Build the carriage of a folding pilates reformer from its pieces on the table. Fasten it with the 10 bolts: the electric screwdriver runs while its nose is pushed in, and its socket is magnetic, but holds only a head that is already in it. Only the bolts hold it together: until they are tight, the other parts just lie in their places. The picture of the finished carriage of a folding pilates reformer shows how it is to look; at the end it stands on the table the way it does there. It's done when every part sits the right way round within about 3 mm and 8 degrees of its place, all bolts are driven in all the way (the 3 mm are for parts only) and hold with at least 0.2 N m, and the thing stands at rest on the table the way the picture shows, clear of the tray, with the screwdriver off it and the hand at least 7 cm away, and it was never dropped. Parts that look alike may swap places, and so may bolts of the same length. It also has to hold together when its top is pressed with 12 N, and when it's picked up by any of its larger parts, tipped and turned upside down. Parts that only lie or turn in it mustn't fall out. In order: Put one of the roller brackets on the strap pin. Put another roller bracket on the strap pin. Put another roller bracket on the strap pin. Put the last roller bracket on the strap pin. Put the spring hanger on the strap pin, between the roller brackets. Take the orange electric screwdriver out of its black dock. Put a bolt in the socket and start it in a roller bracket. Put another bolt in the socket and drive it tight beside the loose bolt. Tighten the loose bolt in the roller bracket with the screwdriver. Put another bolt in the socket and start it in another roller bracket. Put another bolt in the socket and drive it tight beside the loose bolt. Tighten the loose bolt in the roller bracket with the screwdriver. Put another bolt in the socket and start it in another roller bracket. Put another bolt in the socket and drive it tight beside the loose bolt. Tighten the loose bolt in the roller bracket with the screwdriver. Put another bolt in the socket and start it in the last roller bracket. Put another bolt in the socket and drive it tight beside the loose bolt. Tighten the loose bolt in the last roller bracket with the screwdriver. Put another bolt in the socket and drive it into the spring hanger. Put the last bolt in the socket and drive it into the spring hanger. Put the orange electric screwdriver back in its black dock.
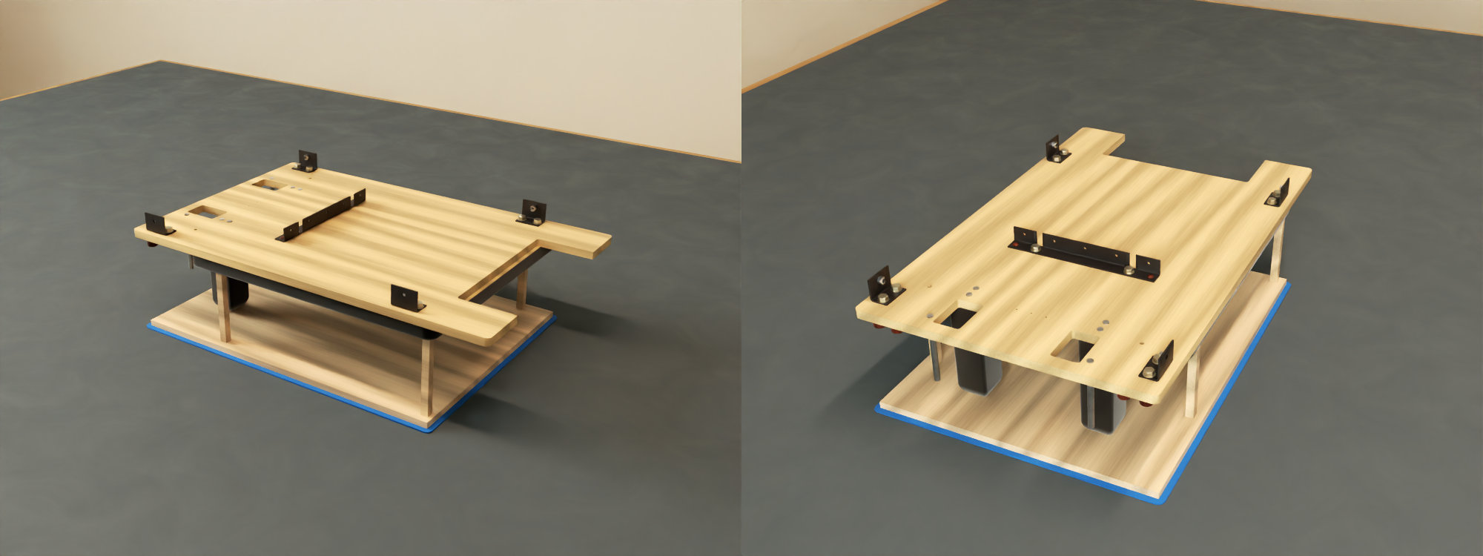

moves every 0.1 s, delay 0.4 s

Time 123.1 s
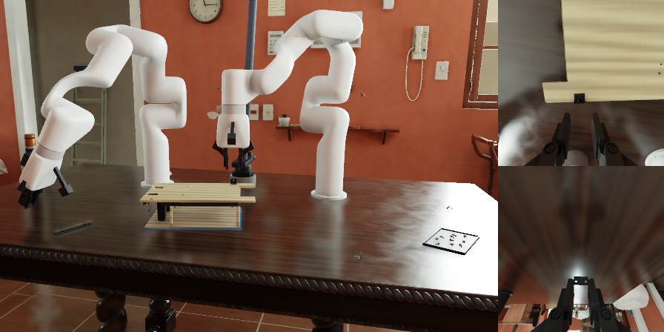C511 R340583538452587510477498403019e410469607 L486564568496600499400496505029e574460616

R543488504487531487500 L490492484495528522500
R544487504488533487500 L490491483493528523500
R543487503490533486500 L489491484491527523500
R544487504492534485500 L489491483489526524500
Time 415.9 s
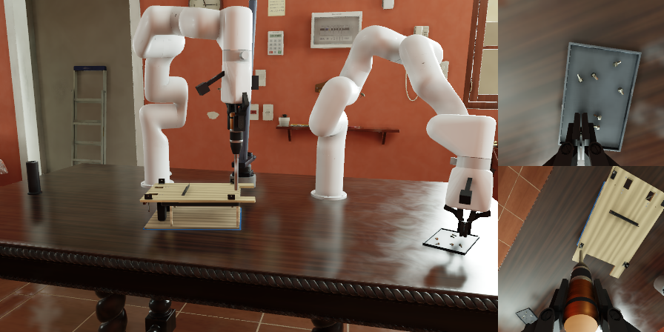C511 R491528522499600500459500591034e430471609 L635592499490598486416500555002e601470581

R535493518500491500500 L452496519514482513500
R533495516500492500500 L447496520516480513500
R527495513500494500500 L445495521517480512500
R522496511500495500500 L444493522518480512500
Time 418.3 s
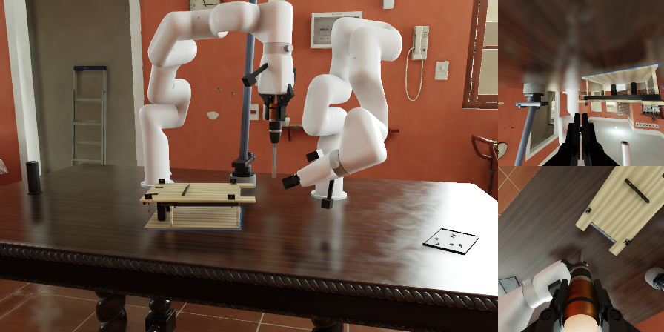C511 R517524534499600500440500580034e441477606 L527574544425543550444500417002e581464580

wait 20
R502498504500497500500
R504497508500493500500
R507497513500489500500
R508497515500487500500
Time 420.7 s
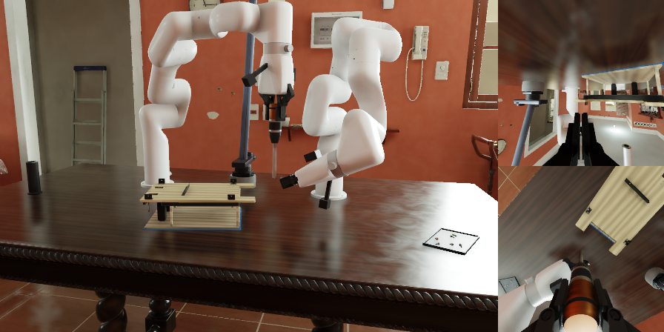C511 R517524534499600500440500580034e441477606 L526574545425542550445500417002e581464580

R508497517500486500500
R507497517500486500500
R506496516500486500500
R507496516500486500500
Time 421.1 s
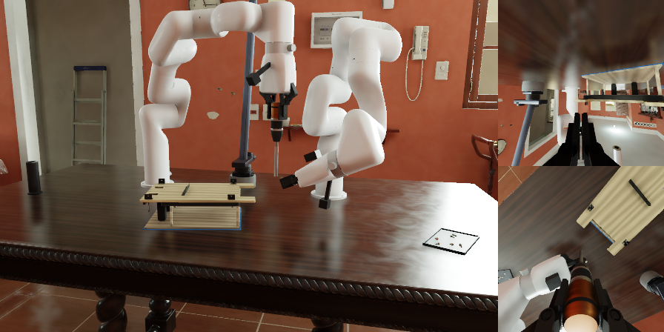C511 R519524539499600500430500571034e441476608 L526574545425542550445500417002e581464580

R507497515500487500500
R505500513500489500500
R502505508500493500500
R500508503
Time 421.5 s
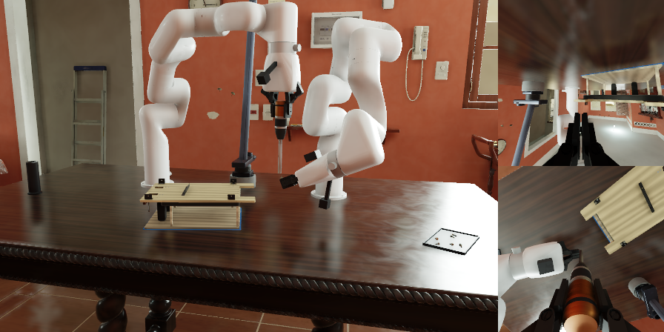C511 R522523546499600499417500555034e440474610 L526574545425542550445500417002e581465580

R498507499
hold
hold
hold
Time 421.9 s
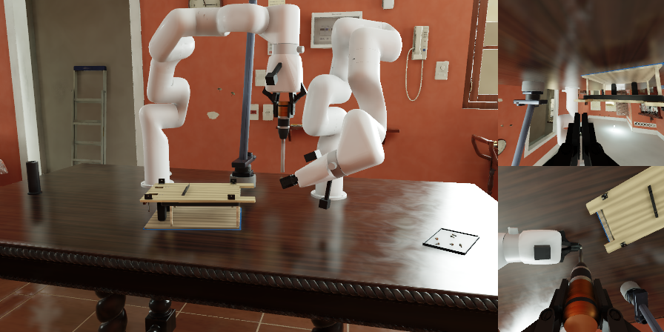C511 R524524549499600499411500546034e439473612 L526574545425542550445500417002e581464580

hold
hold
hold
hold
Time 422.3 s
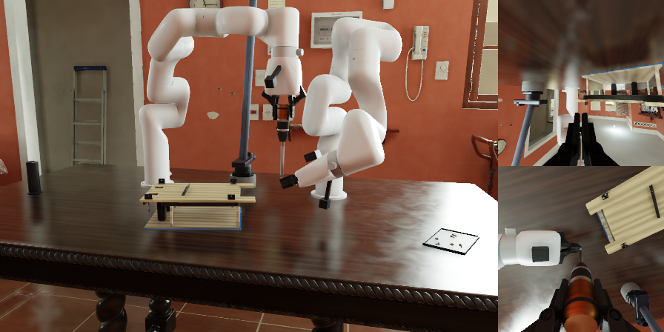C511 R523525549499600499411500546034e438472612 L526574545425542550445500417002e581464580

hold
R500499500500499500500
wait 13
R500501497
R499503495
R498503495
L500499499
hold
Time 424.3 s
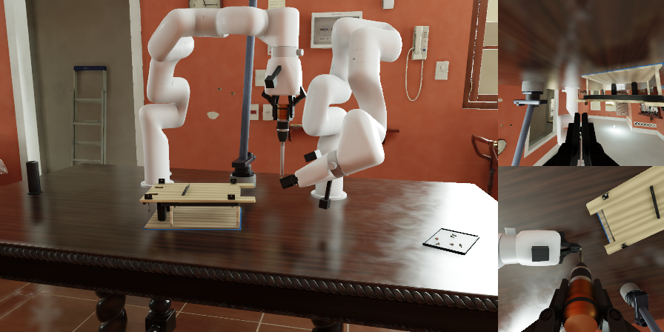C511 R523525549499600499411500545034e439473612 L526574545425542550445500417002e581464580

hold
hold
hold
R501500500
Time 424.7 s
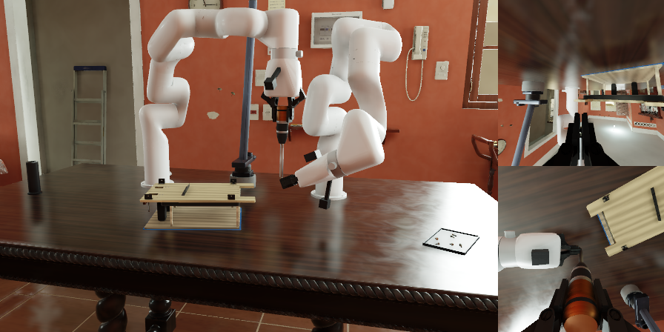C511 R523526548499600499411500545034e439473611 L526574544425542550445500417002e581464580

hold
hold
R500500500
hold
R500501500
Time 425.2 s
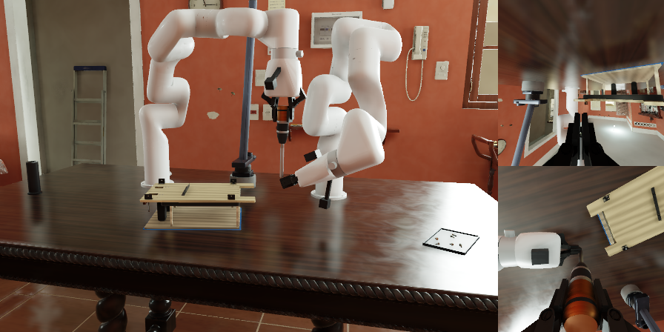C511 R523527548499600499411500545034e439473611 L526574544425542550445500417002e581464580

hold
hold
R500500500
hold
R500501500
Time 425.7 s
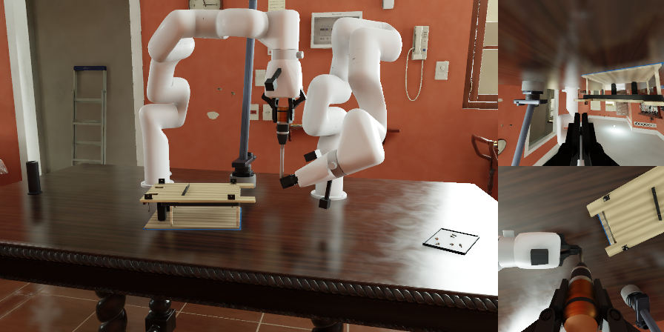C511 R523527548499600499411500545034e439473611 L526574544425543550445500417002e581464580

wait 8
L500499500500500500514
L500500500
L500500500500500500508
hold
hold
hold
hold
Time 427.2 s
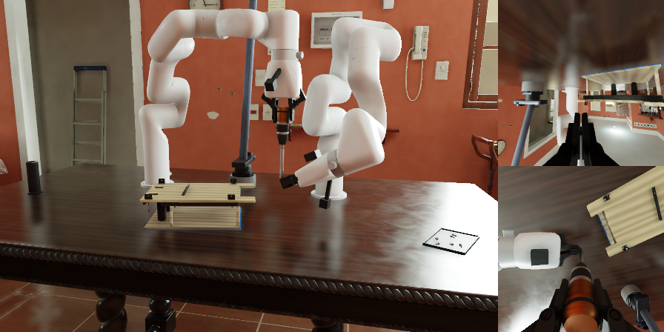C511 R523528548499600499411499545034e439473611 L526574544425543550445500417008e581464580

hold
hold
hold
hold
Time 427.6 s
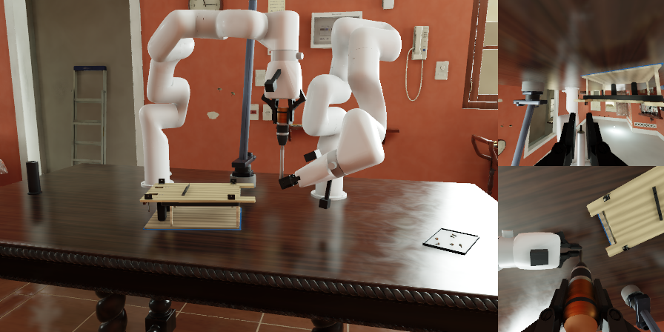C511 R523528548499600499411500545034e439473611 L526574544425543550445500417014e581464580

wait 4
R500496500 L503499499
R499489499500501500500 L511495494
R496484496500503500500 L518492489501499499512
R489487491500506500500 L522493488503497496500
R479494484500510500500 L526496487507495491500
R469500477500514500500 L532500483511492483500
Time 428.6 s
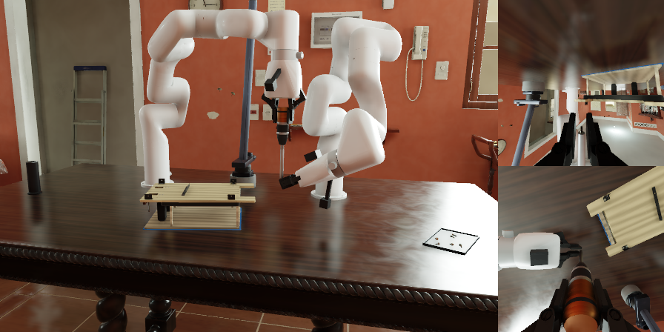C511 R523526548499600499411500546034e439473611 L528573544425543550445500417014e581464580

R463502474500517499500 L537504479515488477500
R459505472501519500500 L541506477517484473500
R458503471500519500500 L545507475517480471500
R458504470500519500500 L548507473516478469500
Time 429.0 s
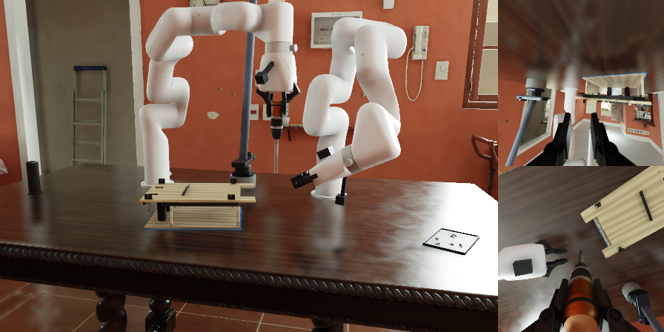C511 R515523542499600499418500557034e436472612 L539572537427549549452515413026e582464581

R463503473500517500500 L547507475515477470500
R469503477500515501500 L547507474514476471500
R475504481500512501500 L549506474513474471500e508504495
R485509488500508500500 L549506473511473472500
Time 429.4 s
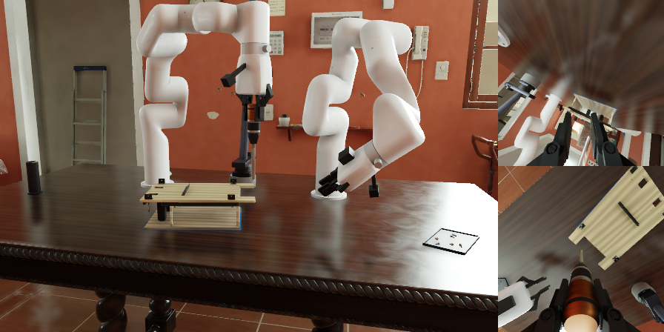C511 R498525530500600499437500577034e430470612 L557575527438566543490548413026e583465581

R491513493500505500500 L551507471510471472500
R496513497 L549508474508470474500
R499507499 L549507475506469474500
L549505474505468474500
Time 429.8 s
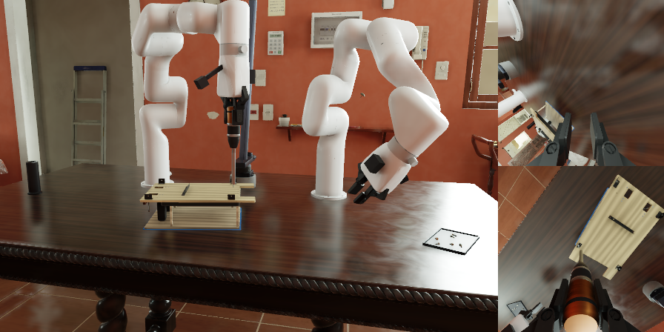C511 R487527522499600500452500587034e428470610 L578577515454581537543556430026e586466579

L547504473503469476500
R500499500 L548505474501468477500
L546506476499469479500
L539506480498473482500
